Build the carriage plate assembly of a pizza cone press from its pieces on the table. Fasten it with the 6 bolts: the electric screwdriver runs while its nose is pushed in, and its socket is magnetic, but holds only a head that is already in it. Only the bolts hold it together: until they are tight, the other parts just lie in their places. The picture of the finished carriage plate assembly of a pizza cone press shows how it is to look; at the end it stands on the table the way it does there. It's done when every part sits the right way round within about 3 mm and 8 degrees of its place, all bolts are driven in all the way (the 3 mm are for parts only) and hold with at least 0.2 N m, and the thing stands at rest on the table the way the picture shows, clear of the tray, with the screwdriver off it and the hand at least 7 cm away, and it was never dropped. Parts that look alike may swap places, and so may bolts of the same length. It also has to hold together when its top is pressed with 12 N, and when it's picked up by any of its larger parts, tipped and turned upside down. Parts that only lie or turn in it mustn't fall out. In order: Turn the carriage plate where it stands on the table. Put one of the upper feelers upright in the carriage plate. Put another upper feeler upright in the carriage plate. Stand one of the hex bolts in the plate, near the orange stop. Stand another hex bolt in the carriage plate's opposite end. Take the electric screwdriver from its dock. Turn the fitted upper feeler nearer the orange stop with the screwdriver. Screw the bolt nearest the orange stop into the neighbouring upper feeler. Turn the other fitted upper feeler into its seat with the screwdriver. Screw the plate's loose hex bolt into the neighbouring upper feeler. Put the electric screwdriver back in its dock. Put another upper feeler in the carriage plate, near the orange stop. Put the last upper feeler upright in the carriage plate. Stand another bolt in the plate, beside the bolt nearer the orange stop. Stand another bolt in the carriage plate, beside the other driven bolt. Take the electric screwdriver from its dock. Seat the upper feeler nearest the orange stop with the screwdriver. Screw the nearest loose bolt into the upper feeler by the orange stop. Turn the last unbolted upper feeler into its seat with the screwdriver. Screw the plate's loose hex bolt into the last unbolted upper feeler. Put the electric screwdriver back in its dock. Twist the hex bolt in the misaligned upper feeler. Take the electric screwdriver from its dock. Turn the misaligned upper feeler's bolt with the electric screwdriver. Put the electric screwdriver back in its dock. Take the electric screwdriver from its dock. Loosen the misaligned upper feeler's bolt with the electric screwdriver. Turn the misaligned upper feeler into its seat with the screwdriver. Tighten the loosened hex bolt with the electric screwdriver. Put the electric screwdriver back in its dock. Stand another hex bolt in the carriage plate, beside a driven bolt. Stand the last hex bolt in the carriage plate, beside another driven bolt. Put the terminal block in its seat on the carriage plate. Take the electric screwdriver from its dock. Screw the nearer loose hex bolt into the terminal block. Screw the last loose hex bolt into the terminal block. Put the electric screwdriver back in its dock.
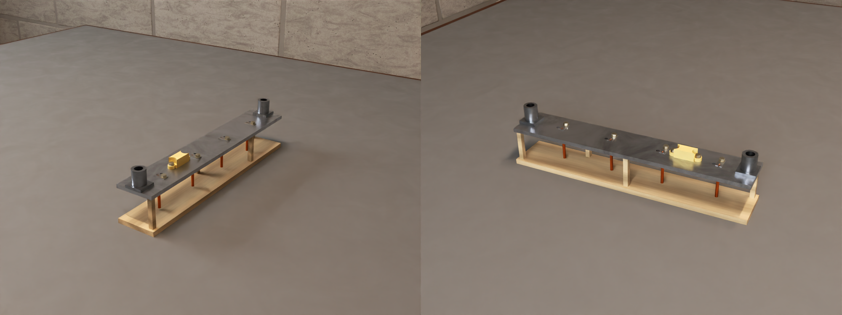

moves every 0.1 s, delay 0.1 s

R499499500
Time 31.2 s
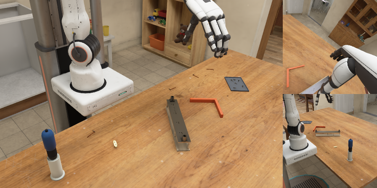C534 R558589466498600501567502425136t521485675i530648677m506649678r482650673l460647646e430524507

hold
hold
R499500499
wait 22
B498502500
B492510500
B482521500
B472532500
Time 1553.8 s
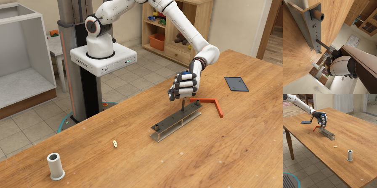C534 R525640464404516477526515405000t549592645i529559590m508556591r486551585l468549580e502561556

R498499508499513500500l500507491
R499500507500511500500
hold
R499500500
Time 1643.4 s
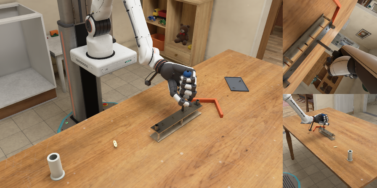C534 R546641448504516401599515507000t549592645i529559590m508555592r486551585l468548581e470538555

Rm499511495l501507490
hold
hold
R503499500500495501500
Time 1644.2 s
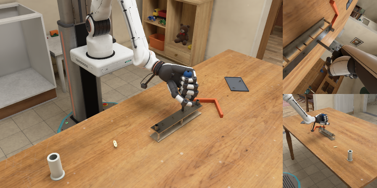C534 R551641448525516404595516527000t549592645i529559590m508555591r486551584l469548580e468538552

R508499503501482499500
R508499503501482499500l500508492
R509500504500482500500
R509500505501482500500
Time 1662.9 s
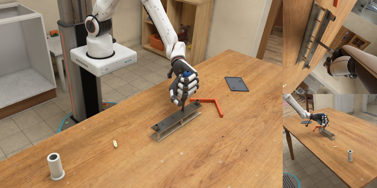C534 R534641451444517419583517446000t549592645i529560590m508556591r486551585l469549581e484542561

R506499495500483499500
R506499495501483499500
R507499495501483499500l501508491
R507499496500482499500
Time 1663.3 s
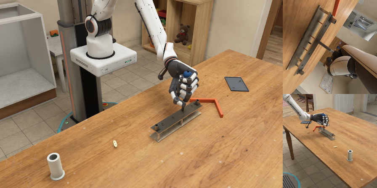C534 R538641449466517408593517468000t549592645i529560590m508556591r486551585l468548581e478539560

R507499497500483499500i499501496
R507499497501483499500
R508499497501482499500
R508499498501483499500
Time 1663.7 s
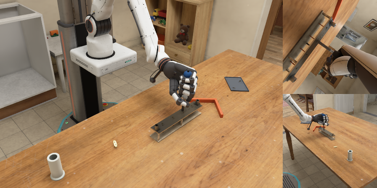C534 R543641448487516402598516490000t549592645i529559590m508556591r486551585l469549581e473538557

R505499499501489500500
hold
hold
Ri500501495
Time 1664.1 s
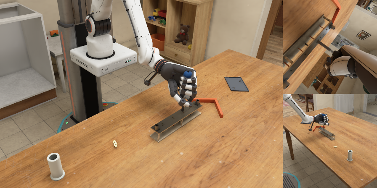C534 R547641447506517402598516509000t549592645i529560590m508556591r486551585l469549581e470538555

hold
R502499500500495499500
R506499500500488499500
R508499500501484500500l500507491
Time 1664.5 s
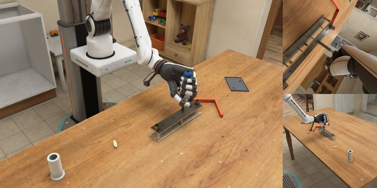C534 R547641447509517402598516512000t549592645i529559590m508556591r486551585l469549581e470538554

R509499501501482500500
R509499502500482499500
R509499503500482499500r498511497
R509499503501482500500
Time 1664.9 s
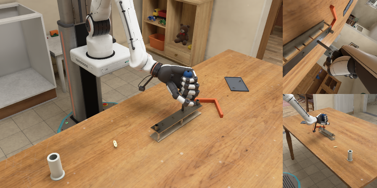C534 R553641449536517408591516539000t549592645i529559590m508556591r486551585l469548581e466539549

R509499503501482500500
R508499504501482500500
R508499505500482500500
R508499506500482499500
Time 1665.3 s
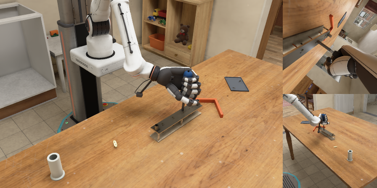C534 R558641451559517421577516562000t549592645i529559590m508556591r486551585l469548581e465543543

R508500506501482500500
R507499506501482500500
R507499507500483500500r499511496
R506499508500483500500
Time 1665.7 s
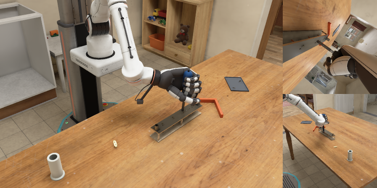C534 R562641455578517440558516580000t549592645i529559590m508556591r486551585l468548581e464549536

R505499508500482500500
R505499508500482499500
R505499509501483500500l501508491
R504499509500483500500
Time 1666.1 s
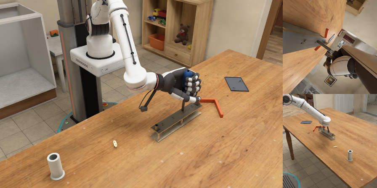C534 R565641460591517463535516592000t549592645i529559590m508556591r486551585l469548580e466557529

R504498510500482500500
R503499510500483500500
R503498510500483500500
R502499511500483500500
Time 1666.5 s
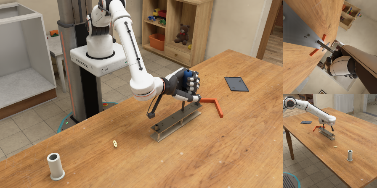C534 R567641465598517488509516598000t549592645i529559590m508556591r486551585l469549581e469567522

R502499510500483500500
R501499508500487500500
hold
hold
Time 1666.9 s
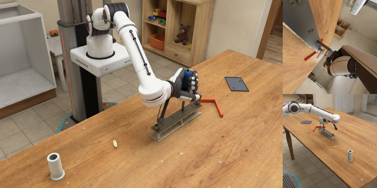C534 R567641470598517509489517598000t549592645i529559590m508556591r486551585l469549580e473579518

hold
hold
hold
hold
Rl500507491
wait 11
R499498500
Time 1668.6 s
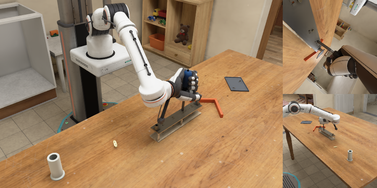C534 R567641470598516509488517598000t549592645i529559590m508556591r486551585l469548581e473579517

R499496500
R499494499l501508491
R498494497500504501500
R498495494500510501500m498511497
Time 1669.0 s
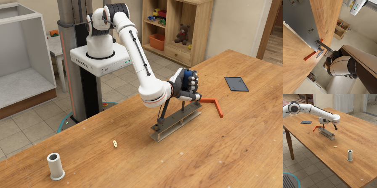C534 R567641470598516509488516598000t549592645i529560590m508556591r486551585l469548580e473579517

R498497493500513501500
R497498493500514502500
R496498493500514502500
R495498494500514502500
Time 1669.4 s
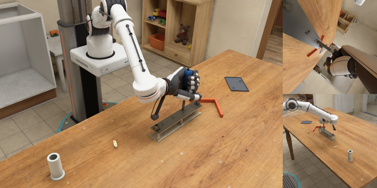C534 R567640465598516492506516599000t549592645i529560590m507556591r486551585l469549581e470570521

R495498495500515501500l500508491
R495498495500515501500
R495499494501514502500
R495498494501514502500m499511496
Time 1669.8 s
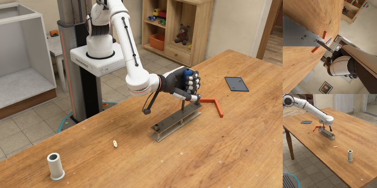C534 R565640461594516470527516595000t549592645i529560590m507556591r486551585l469549581e466560526

R495498495500514501500i499500496
R495497496500514501500
R495498496501514501500
R495498496501514501500r498510496
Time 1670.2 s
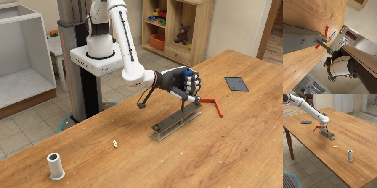C534 R563640457586516451547516587000t549592645i529559590m508556591r486551585l469549581e465553532

R494498496500515501500
R494497496500515501500
R493498496501514501500i500501495
R493499496501514501500
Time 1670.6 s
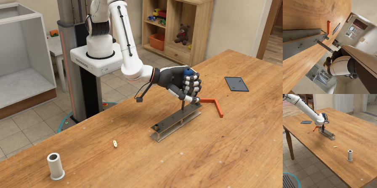C534 R561639453573516433565516574000t549592645i529559590m508556591r486551585l469549581e464547538

R493498497501514501500
R493498498501515501500
R492498498501515500500
R492498498500514500500r499511496
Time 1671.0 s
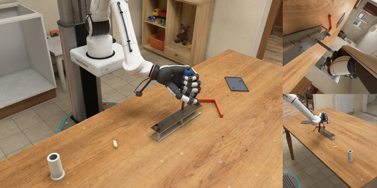C534 R557640450556518419579516559000t549592645i529559590m508556591r486551584l469548580e464542544

R491499498500514501500
R492498500501515501500
R492499500501515500500
R493499500500514500500
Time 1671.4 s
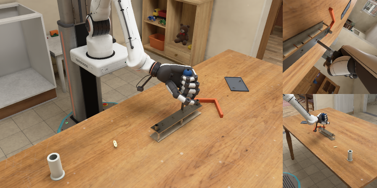C534 R553640448537518409590516540000t549592645i529559590m508556591r486551584l469548580e465539549

R492499500500514500500
R493497501501515500500i500501495
R493497502501515500500
R492497502500515500500
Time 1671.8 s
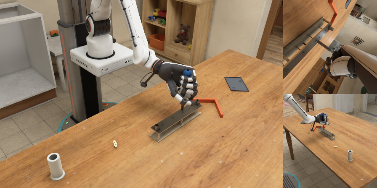C534 R549640447517518403597516520000t549592645i529559590m508556591r486551584l469548580e467537554

R491499502500515500500
R492498502500514500500
R493497502500514500500l500508492
R493496503500515500500
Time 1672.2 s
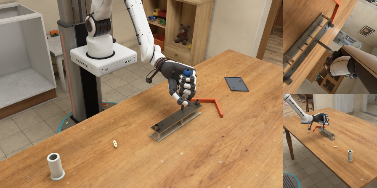C534 R544640448496518402599516499000t549592645i529559590m508556591r486551584l469548580e471537558

R493497503501515500500
R494498503501515500500
R494498504500515500500r499511497
R493498505500515500500
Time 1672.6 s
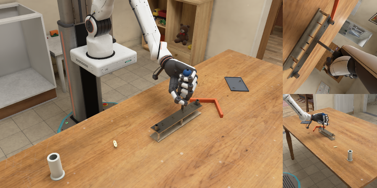C534 R540640448477519404597516480000t549592645i529559590m508556591r486551585l468548581e475537560

R494497505500515500500
R494497505500515500500
R494497505500515500500
R494498505500515499500
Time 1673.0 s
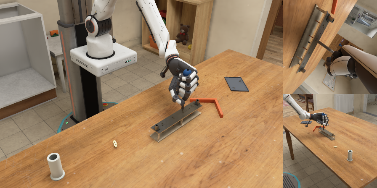C534 R536640450457519412590516460000t549592645i529559590m508556591r486551585l469549581e480539562

R494497505499515499500
R494497504500515500500
R495497505500515500500
R495497506500515500500l500507491
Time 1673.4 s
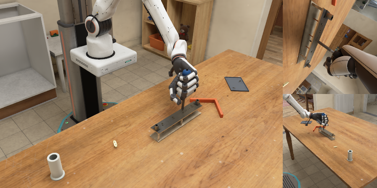C534 R532640453437519425578516439000t549592645i529559590m508556591r486551585l468549581e485542562

R496497507500515500500
R497497508500515500500
R497497508499515500500r498511496l501508491
R497498507499515500500
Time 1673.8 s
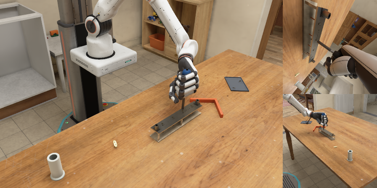C534 R529640457422519440562517424000t549592645i529559590m508556591r486551585l468548581e491546561

R497498506500515500500
R497497506500515500500
R498497507499515500500
R499498508499515499500
